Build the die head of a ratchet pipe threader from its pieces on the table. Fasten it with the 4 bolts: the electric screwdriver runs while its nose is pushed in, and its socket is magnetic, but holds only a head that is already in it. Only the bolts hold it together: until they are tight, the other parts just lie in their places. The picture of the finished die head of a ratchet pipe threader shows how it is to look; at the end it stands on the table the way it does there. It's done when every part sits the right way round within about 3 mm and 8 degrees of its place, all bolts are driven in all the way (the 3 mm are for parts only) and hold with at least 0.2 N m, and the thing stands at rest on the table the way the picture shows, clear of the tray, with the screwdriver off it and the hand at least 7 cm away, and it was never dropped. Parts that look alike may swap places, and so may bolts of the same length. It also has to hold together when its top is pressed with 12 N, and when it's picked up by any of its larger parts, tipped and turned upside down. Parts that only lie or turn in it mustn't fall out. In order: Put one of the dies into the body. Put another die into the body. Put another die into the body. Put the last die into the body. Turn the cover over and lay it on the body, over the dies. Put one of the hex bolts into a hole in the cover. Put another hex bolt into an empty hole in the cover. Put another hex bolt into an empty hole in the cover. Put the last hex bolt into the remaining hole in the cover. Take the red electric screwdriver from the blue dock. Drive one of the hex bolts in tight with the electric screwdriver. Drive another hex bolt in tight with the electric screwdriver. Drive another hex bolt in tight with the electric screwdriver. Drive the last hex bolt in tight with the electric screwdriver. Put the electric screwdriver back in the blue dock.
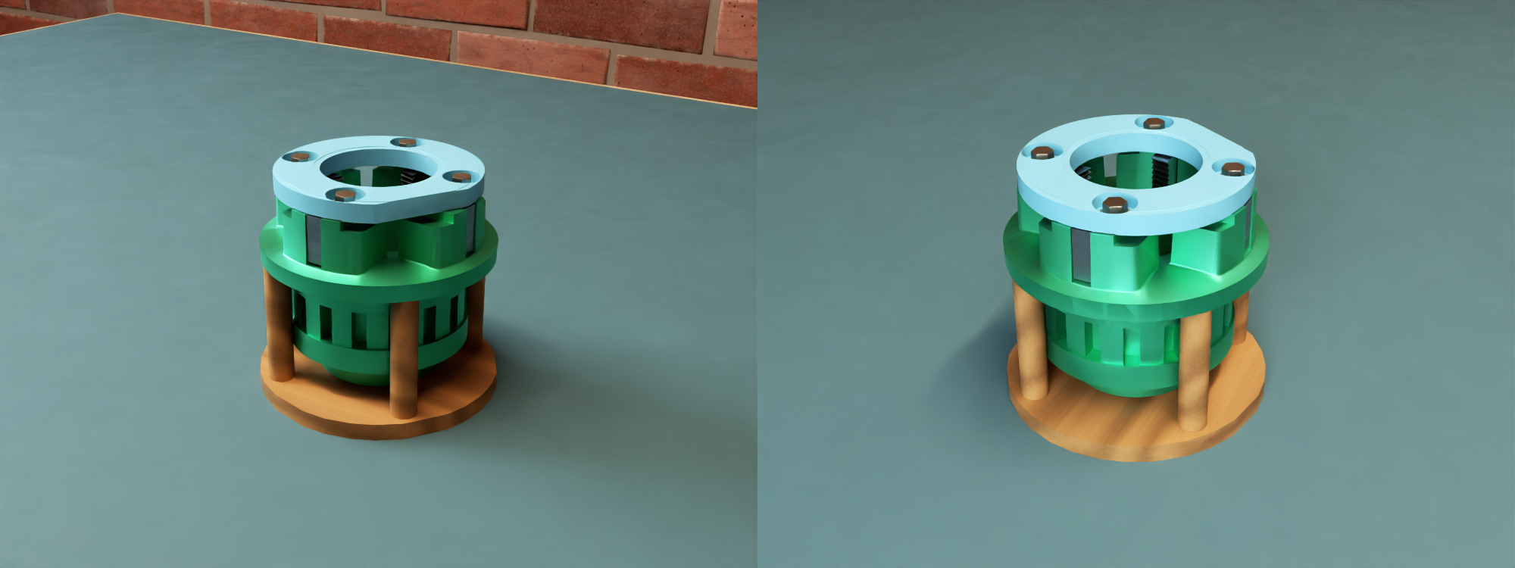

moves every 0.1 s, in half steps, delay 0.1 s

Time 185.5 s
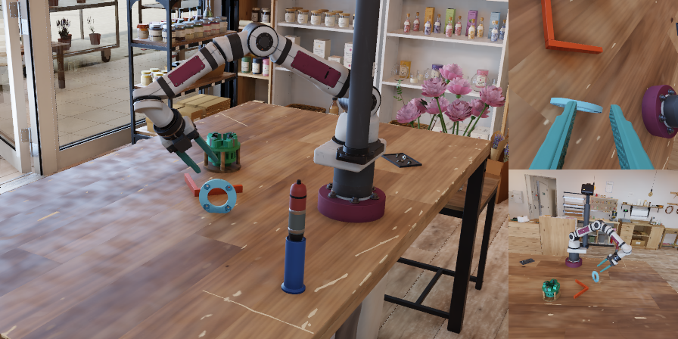C519 R477632640546571553583444504039

R490534479557486520500
R491538477554484524500
R492544480551482529500
R494546482545482530500
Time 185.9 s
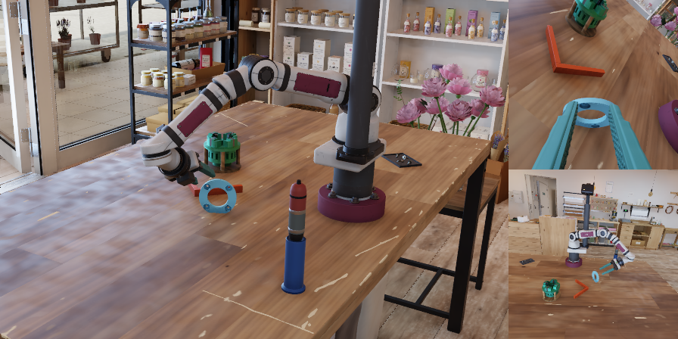C519 R475639636530547583590457491036

R497546487537484528500
R499542496527486526500
R498536502518488520500
R499526506512492513500
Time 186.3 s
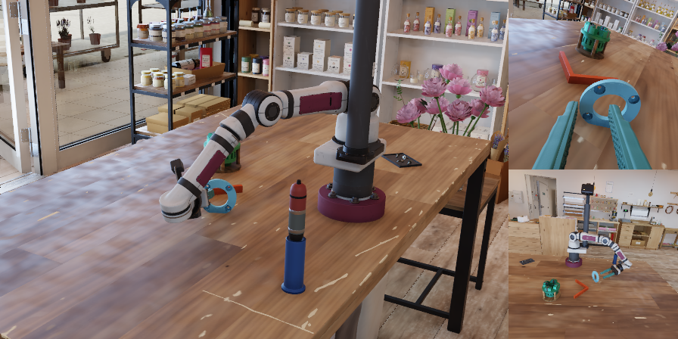C519 R474649633512525596598480493036

R498514508
R500506508
hold
hold
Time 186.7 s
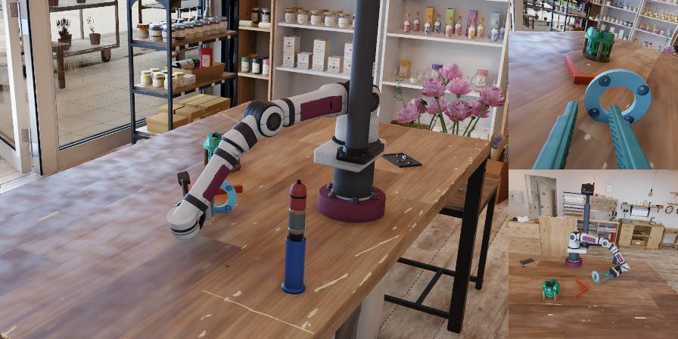C519 R474652635507521598599486495036

hold
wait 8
R500502502
R498502508502498500500
R500502518502498500496
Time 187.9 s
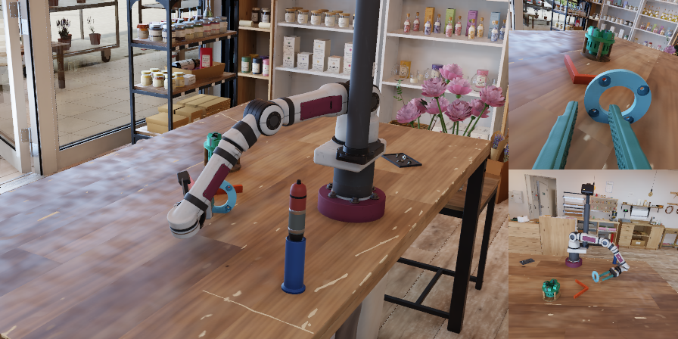C519 R474653635508521597599486495036

R500504527
R500504529
R501504523
R502502517
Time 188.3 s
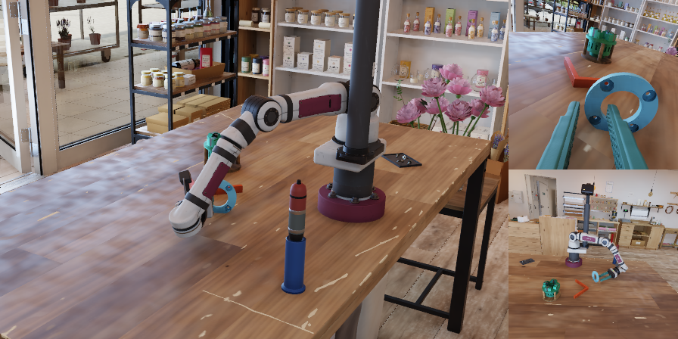C519 R474653640507520598599486496032

R501502513
R500502508
R500502502500498500500
hold
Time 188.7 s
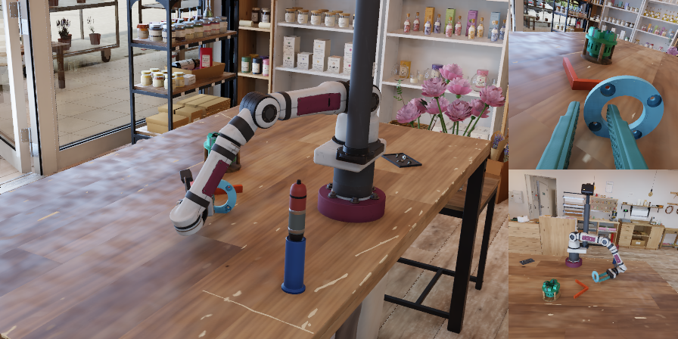C519 R474654643507520598599486496032

hold
R500500500500500500468
hold
hold
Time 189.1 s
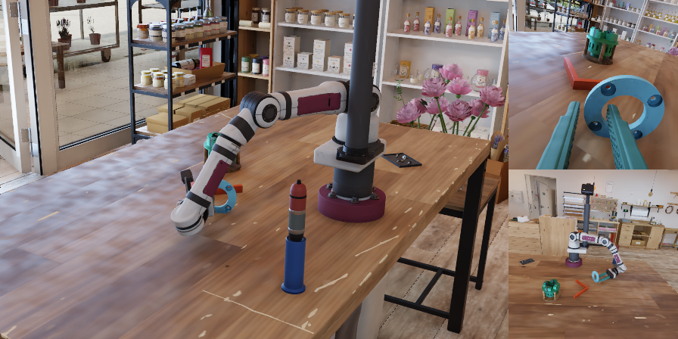C519 R474654643506520598599486497032

hold
hold
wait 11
R500498500
R500492500
